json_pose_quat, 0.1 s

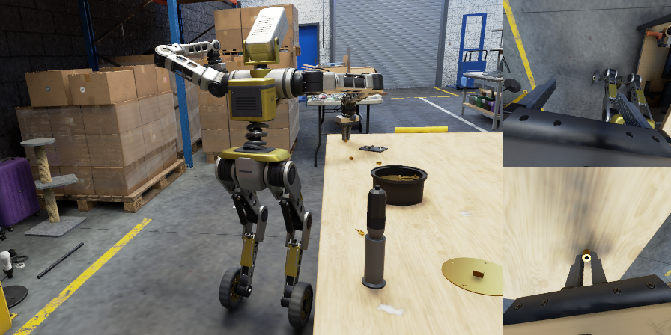R 521 -250 24, 10 10 -99, -70 71 0, 14. L 261 372 323, 0 0 -100, 0 -100 0, 110. Base. Camera -1453 -699 467, 85 44 -28, 45 -89 -6
{"right": {"position": [0.521, -0.250, 0.024], "rotation": [0.068, -0.379, 0.922, 0.027], "gripper": 0.014}, "left": {"position": [0.261, 0.372, 0.323], "rotation": [0.000, 1.000, -0.002, 0.000], "gripper": 0.110}, "base": [0.000, 0.000, 0.000]}

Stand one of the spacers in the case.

{"right": {"position": [0.521, -0.250, 0.028], "gripper": 0.010}, "left": {"rotation": [0.001, 1.000, -0.003, 0.000]}}
